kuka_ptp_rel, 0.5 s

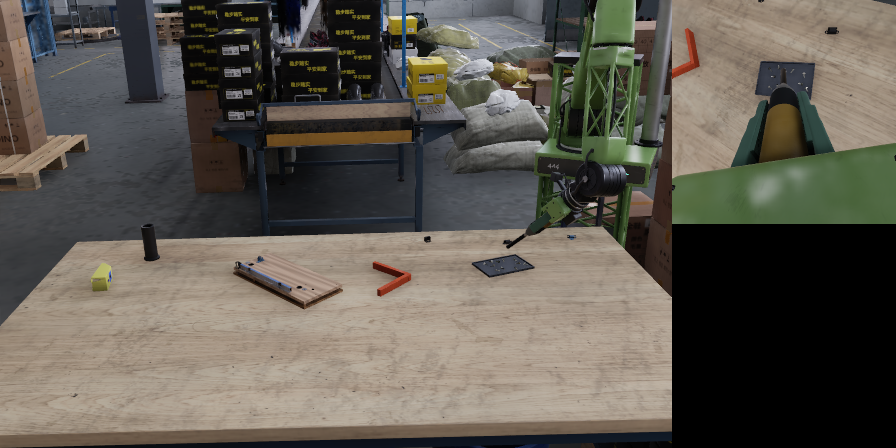R joints -12 47 118 -44 53 -15, 678 -2 149, -27 -64 -72, -92 39 0, 34. Torso joints 700. Base. Camera 2423 354 845, -81 -45 -37, -48 88 -3

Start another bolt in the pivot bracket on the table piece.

PTP_REL {A1 0.08, A2 1.73, A3 -0.13, A4 -0.92, A5 -1.13, A6 1.40}
GRIP(23.1)
